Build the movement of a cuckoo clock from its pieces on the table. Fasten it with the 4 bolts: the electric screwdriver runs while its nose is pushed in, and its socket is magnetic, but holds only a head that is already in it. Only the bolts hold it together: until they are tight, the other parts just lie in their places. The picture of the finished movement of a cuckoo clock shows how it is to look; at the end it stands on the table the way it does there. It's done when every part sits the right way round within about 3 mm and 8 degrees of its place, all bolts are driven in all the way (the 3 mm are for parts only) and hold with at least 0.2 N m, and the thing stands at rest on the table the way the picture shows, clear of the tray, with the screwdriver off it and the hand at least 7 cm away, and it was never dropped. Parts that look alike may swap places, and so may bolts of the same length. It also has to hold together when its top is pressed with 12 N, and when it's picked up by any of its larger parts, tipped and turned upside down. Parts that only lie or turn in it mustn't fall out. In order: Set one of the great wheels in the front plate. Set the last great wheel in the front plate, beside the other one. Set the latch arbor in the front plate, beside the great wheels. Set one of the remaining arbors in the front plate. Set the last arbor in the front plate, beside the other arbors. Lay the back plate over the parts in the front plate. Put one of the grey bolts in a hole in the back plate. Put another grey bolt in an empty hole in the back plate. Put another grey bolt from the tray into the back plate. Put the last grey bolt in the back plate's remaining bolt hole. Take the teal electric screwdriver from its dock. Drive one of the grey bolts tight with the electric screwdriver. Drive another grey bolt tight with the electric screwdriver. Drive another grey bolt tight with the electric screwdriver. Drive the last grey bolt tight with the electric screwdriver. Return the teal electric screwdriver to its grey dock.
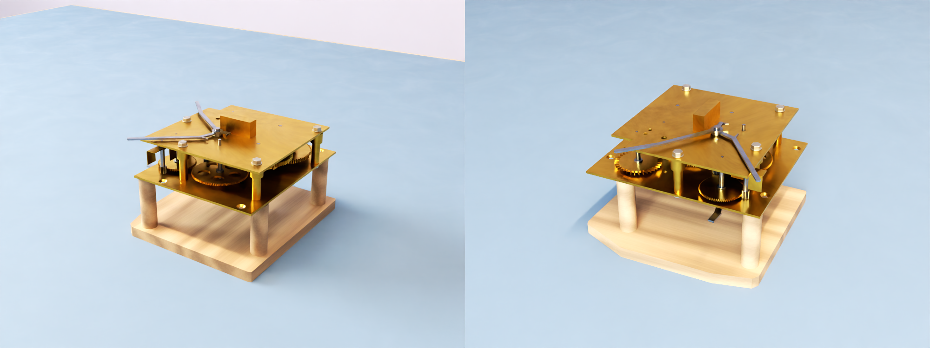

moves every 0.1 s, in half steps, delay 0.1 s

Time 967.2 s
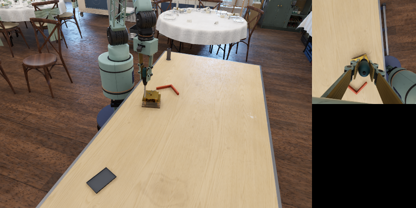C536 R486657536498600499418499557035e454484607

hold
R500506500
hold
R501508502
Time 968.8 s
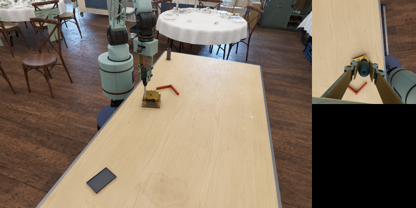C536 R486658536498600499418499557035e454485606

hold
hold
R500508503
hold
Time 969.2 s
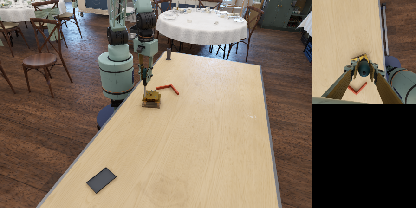C536 R486659536498600499418499557035e454485606

hold
R500508500
hold
R501508502
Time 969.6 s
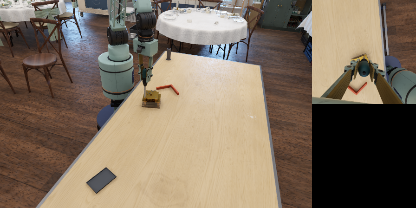C536 R486659536498600500418499557035e454485605

hold
R501508502
hold
hold
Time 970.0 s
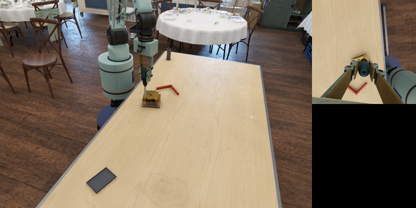C536 R486659536498600499418499557035e454485605

R501508502
hold
hold
hold
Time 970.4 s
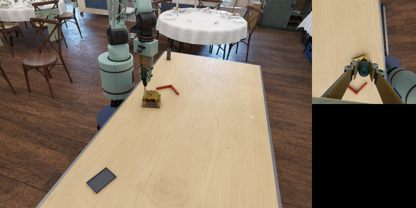C536 R486659536498600500417498556035e454485605

R500508503
hold
hold
hold
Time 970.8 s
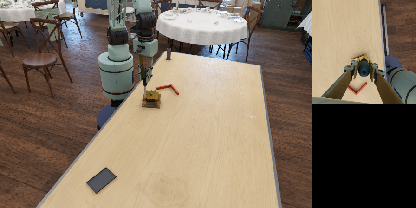C536 R486659536498600499418499557035e454485606

R501484502
R501438502
R502424509
R507448518
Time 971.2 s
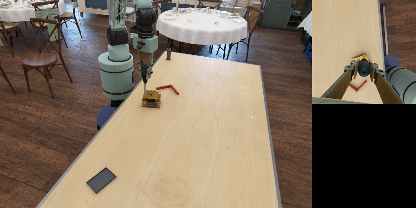C536 R486649537499600500418499557035e451482613

R518488531
R525506552
R529510559
R527514558
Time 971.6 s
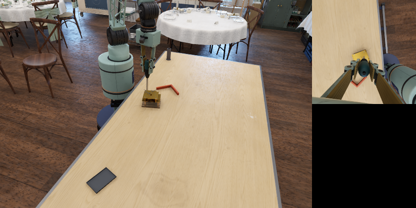C536 R491649547498600499418499557035e451480619

R524514548
R517516533
R510512518
R502506506503500497500
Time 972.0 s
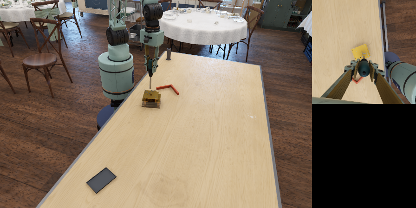C536 R495652555498600499418499557035e453480621

hold
hold
hold
hold
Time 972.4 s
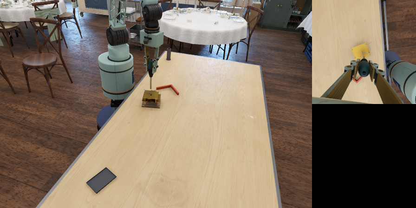C536 R495652555499600500418499557035e453480620

hold
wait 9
R501500502
R505504506
R509514514
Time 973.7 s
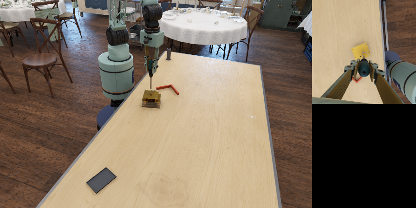C536 R496653555499600500418499557035e454480620

R509516514
R505510509
hold
hold
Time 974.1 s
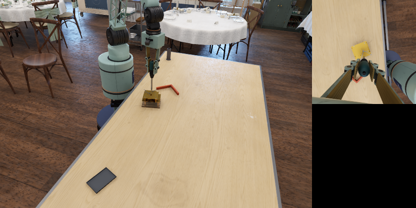C536 R497656557499600500418499557035e455480620

hold
hold
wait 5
R500500500
R500504500
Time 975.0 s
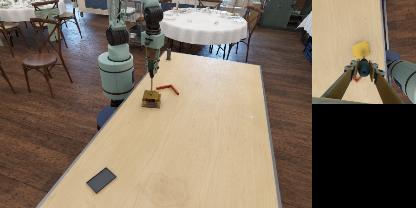C536 R497656557499600500418499557035e455480619

R500506500
R500506500
R501504502
R500506500
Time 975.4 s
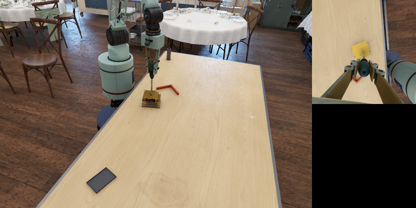C536 R497657557499600499418499557035e456481619

R500504500
R498506501
R500506500
R500506500
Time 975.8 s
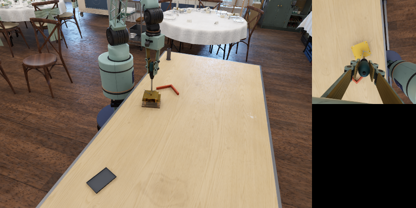C536 R497658557499600499418500557035e456481618

R500508500
hold
hold
R498506501
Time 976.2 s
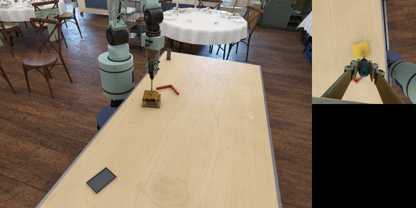C536 R497658557499600499418499557035e456481618

R500508500
hold
R500508500
hold
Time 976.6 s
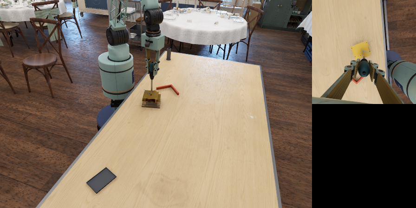C536 R497658557499600500418499557035e456481618

hold
hold
R501508502
hold
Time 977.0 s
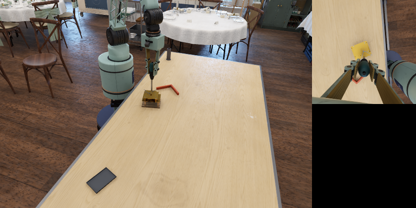C536 R497658557499600499418500557035e456481618

R500508500
hold
hold
hold
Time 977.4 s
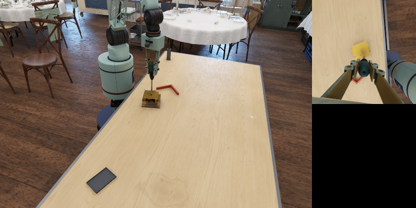C536 R497659557499600500418499557035e456481617

R501510502
hold
R498508501
hold
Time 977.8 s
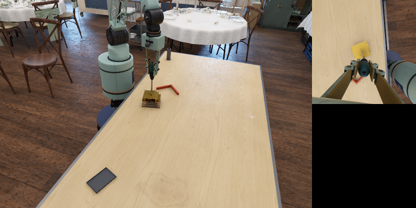C536 R497659557499600499418499557035e457481618

hold
R500508500
hold
R500508500
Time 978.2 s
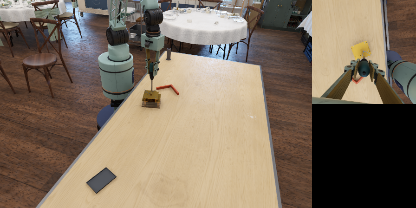C536 R497659557499600499418500557035e457481617

hold
R500508500
hold
R500510500
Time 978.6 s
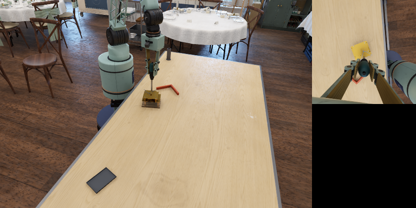C536 R497659557499600499417500556035e457481617

hold
hold
R500508500
hold
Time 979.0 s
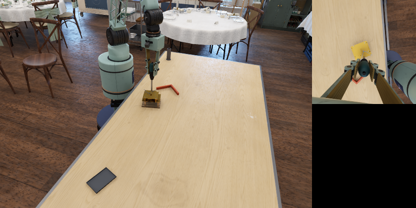C536 R497659557499600500418499557035e457481617

hold
hold
hold
hold
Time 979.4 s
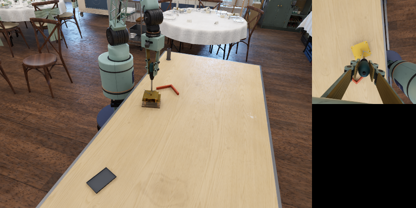C536 R497659557499600500418499557035e457481617

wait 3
R500486503
R500442503
R502422512
R505440527
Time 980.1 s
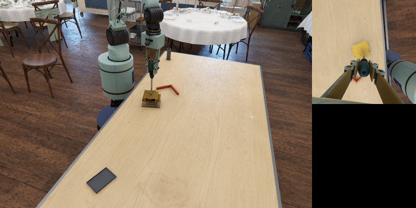C536 R497651558499600500418499557035e452479625

R513476549
R519490576
R523492593
R522494601
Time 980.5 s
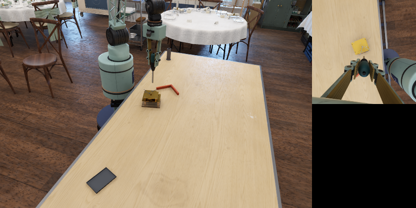C536 R500646570498600498418499557035e448476636

R523496603
R523496603
R522496601
R522498601
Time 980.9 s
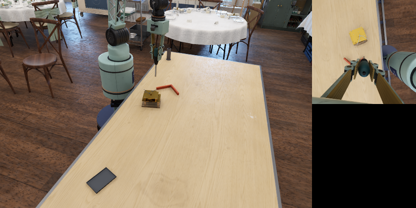C536 R505645592498600497418500557035e444474647

R524496600
R522496599
R521496597
R520496595
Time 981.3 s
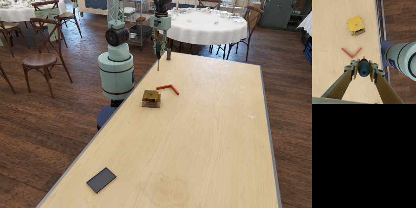C536 R510645614498600496418501557035e440473654

R520494593
R519494591
R519496591
R519496591
